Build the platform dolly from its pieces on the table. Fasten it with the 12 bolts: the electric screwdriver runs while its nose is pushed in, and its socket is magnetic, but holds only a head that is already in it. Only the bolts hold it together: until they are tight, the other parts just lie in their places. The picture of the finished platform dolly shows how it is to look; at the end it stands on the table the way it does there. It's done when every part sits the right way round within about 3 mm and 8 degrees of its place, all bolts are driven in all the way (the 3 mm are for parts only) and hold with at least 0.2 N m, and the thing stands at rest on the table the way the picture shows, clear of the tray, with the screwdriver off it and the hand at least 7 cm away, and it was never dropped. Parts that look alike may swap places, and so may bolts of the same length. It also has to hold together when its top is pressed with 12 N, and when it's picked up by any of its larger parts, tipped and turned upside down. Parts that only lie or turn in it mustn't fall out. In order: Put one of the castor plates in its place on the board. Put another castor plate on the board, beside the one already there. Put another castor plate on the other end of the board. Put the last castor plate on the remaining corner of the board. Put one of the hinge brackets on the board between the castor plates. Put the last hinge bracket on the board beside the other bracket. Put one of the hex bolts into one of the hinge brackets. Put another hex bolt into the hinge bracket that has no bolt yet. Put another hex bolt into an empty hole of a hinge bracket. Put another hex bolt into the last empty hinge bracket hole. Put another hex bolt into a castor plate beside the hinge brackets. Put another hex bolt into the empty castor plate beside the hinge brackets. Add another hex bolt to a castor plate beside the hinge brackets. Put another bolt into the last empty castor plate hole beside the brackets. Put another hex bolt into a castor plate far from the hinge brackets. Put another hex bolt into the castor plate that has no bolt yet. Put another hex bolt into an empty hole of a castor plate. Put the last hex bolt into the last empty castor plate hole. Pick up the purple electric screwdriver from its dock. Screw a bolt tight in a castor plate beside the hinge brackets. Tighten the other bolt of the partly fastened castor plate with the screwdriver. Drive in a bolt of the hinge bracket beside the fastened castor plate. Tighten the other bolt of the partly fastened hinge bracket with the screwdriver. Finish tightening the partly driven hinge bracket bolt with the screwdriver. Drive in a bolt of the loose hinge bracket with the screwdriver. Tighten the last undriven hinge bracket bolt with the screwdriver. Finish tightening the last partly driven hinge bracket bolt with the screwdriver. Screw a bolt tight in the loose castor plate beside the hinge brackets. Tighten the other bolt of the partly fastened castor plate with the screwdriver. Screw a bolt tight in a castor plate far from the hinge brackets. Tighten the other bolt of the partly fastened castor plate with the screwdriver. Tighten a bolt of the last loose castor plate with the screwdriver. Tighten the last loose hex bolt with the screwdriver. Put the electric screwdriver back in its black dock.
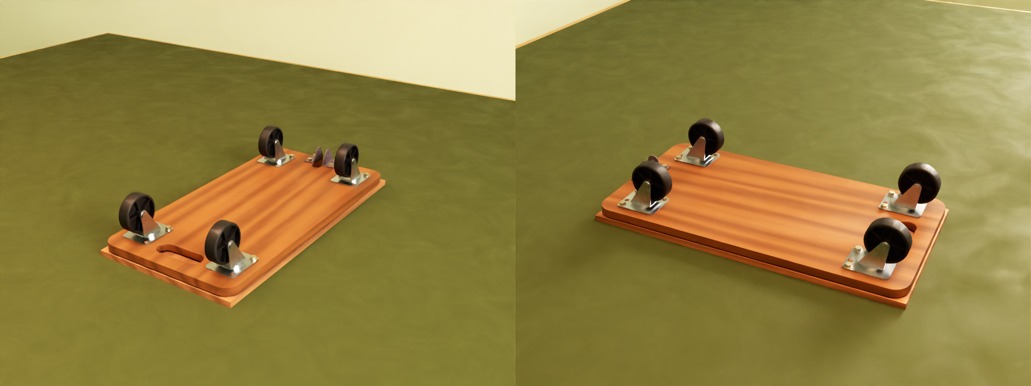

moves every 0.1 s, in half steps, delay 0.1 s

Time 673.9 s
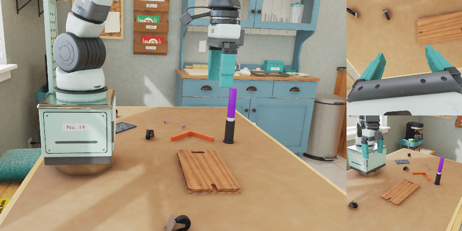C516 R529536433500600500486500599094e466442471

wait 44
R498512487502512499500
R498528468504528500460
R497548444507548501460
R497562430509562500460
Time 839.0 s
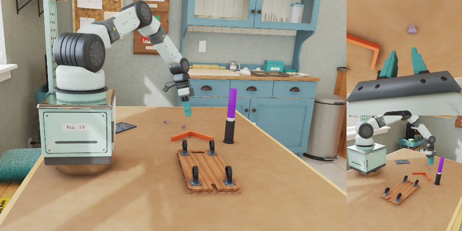C516 R520606615524597493518503598034e461498574

R487516515
R495506504
R502500499500500500500
R500500500
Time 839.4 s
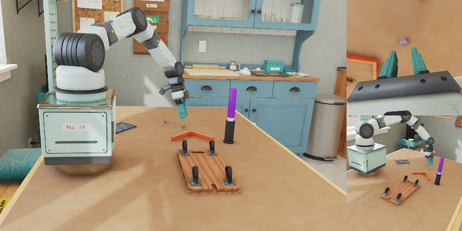C516 R518608617526596494522501598034e459500575

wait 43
R500510500
R498524501
R496536502
R496538502
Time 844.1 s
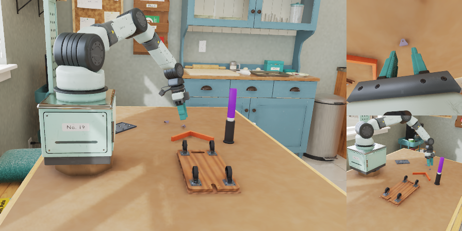C516 R518612617526596494522501598034e459503576

R498534501
R498524501
R498518501
R498512501
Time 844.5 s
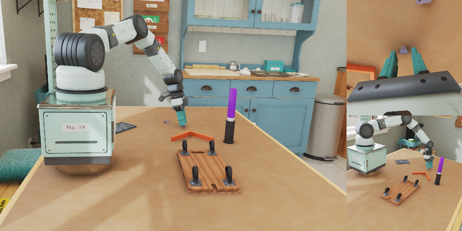C516 R518617618526596494522501598034e460508577

R500508500
hold
R500502500
R500500500500500500466
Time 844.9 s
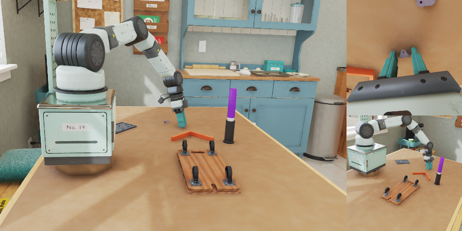C516 R518619618526596494522501598034e460509577

hold
hold
hold
hold
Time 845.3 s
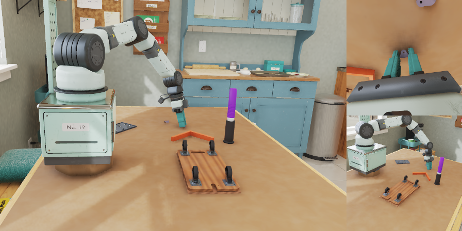C516 R518619618526596494522501598022e460508577

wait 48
R500494500
R502482499
R506464495504504498500
R518446482507514497500
R529442464513526494500
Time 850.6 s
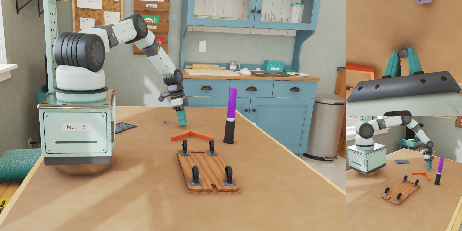C516 R519612616527596495526498597022e459502576

R544448443519540493500
R552460428524550491500
R558470419528554489500
R555478416530554488500
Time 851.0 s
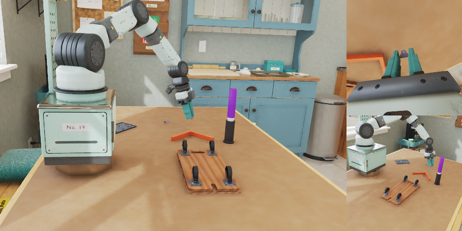C516 R530603602533595502556479580022e462489570

R549480412530556488500
R541480409532558487500
R538484404534560488500
R536486399534560488500
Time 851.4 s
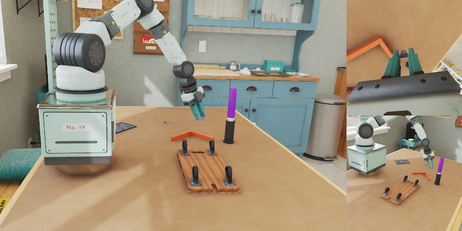C516 R539599583543590508580458544022e469480562

R533488398534558488500
R526490401536556487500
R523492400538558486500e578474405
R519494400540558485500
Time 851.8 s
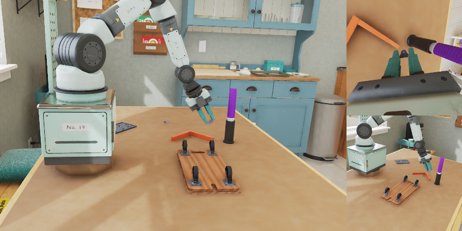C516 R545597563554584510584446500022e485472543

R513496403540556485500
R511498397541556485500e563506414
R507500395543556484500
R501504391546556480500
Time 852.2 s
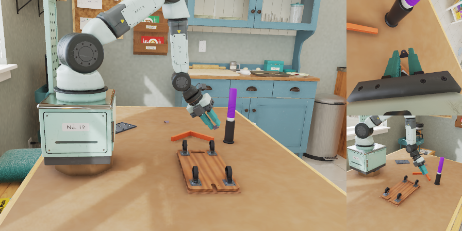C516 R547596542566575508568445451022e498473525

R496504391548556479500
R494506394547554477500e552544424
R493510393549554477500
R487516395548552475500e556576395
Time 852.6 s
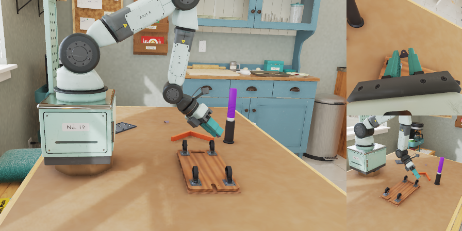C516 R547597519579562502532462413022e510482507

R482526402548548475500e557602360
R479534415543542475500e543620346
R481540438533532480500e524620366
R484542457523524484500e508608392
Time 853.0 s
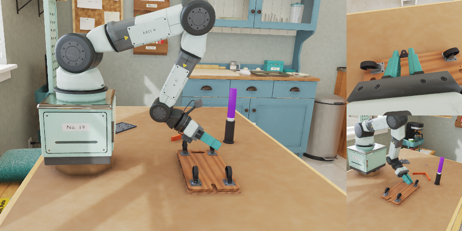C516 R543603500587548492496492400022e519504477

R492538479512510492500e498582428
R496534491e496560451
R498528496500500500500e496544469
R500522500
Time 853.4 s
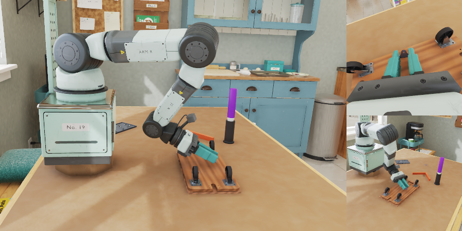C516 R541611496589544489488500401022e519518465

R500514500500500500500e495524480
R500506500e493518477
R500504500e493514477
hold
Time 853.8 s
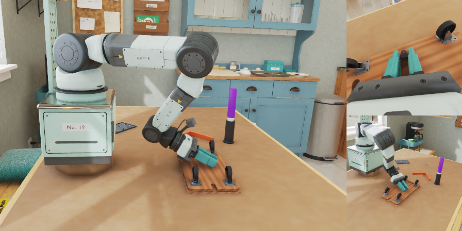C516 R541613495589544489488500401022e517522461

hold
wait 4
R500502500500500500515
R500502500500500500512
hold
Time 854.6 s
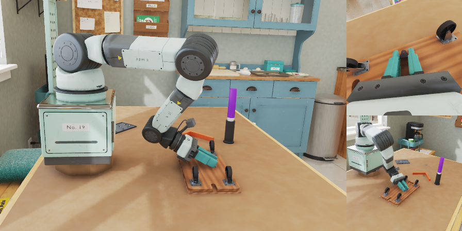C516 R541613496589544489488500401033e517523461

hold
hold
hold
hold
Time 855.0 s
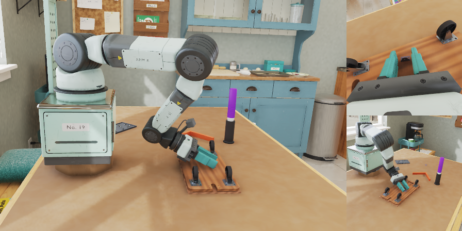C516 R541613496589544489488500401034e517523461

hold
hold
hold
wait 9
R496496500
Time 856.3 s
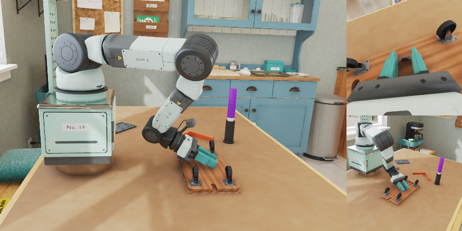C516 R541613496589544489488500401034e517523461

R489488501501500502500
R486478502501500506500
R486472502502500514500
R489476501502500528500
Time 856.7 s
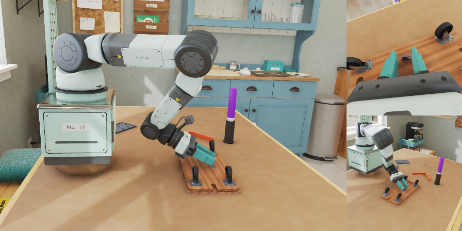C516 R538608496586550490488500401034e516517459

R497486499503500543500
R502492499505500553500
R502494499506500555500
R502492499507502556500
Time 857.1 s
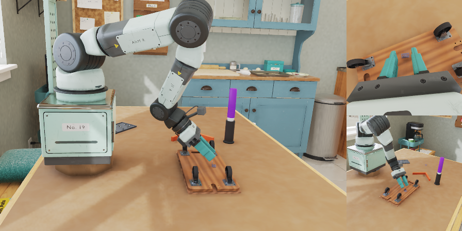C516 R538607496562578492488499401034e510495457

R500492500506502555500
R500490500508500549500
R498490501508500545500
R501492502507500537500
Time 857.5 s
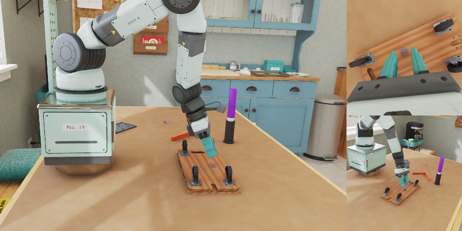C516 R538605495535594495488499401034e504477465

R502494504505500529500
R500496500502500523500
R500496500502500517500
R503496501503500516500
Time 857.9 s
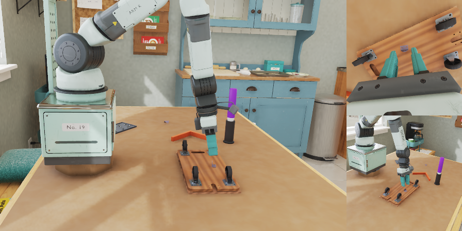C516 R539604496519598498488500401034e503470478

R500496500503500521500
R498496501502500523500
R497496499502500523500
R497496499503500516500
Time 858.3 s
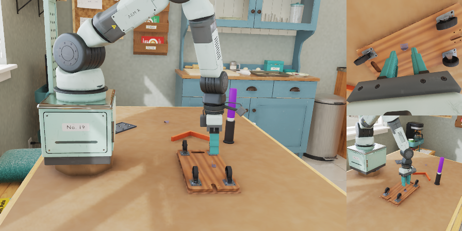C516 R539603496502600500488500401034e504476466

hold
R500500500
hold
hold
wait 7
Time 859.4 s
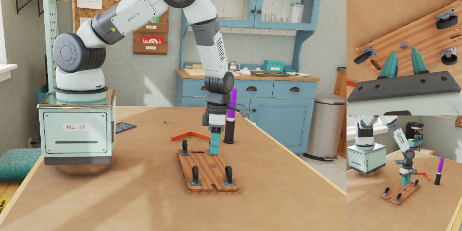C516 R539602496501600500488500401034e504477464

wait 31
R501502502
R501510502
R499522503500502500500
R501534502
R503542501500504500500
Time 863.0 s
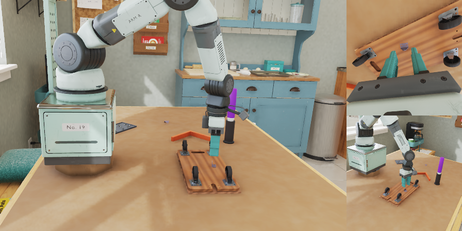C516 R539607496501600500487500401034e506480465

R500542500
R500536500
R500526500
R501520502
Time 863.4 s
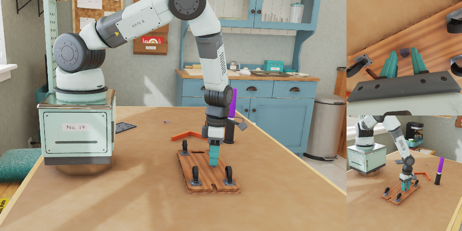C516 R539615496500600500485500401034e510485467

R500512500
R500508500
hold
R500502500
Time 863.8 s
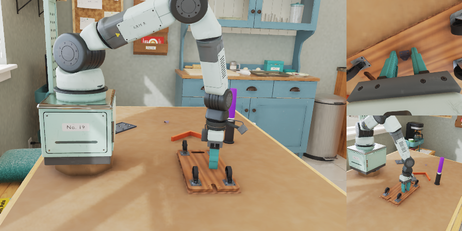C516 R539616496500600500485500401034e511486468

R500502500500500500466
hold
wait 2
R500500500500500500504
hold
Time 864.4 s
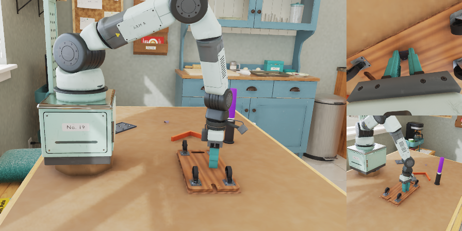C516 R539616496500600500485500401022e511486468

hold
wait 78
R500500500500500500474
hold
hold
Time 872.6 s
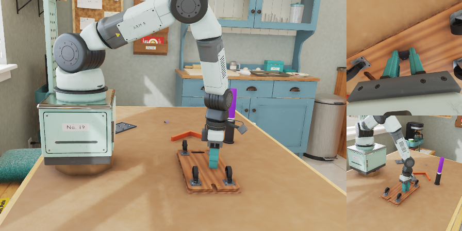C516 R539616496500600500485500401022e511486468

hold
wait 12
R500498500
R502486499
R503472496
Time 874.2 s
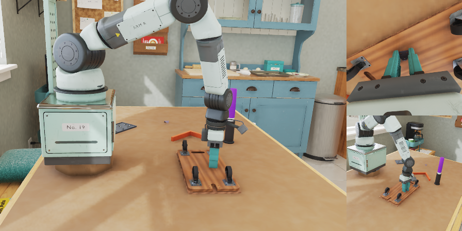C516 R539615496500600500485500401022e510485467

R504452485500496500500
R504438467500492500500
R505440442500488500500
R507454421500486500500
